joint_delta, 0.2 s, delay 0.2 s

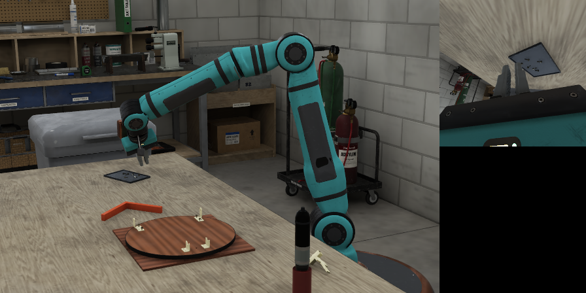R joints 26 8 107 -35 71 79, 580 -390 81, -26 -49 -84, 96 -8 -25, 10. Camera 1220 1724 644, -39 -89 -23, -91 41 -2

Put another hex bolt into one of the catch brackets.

R547531482432469669501
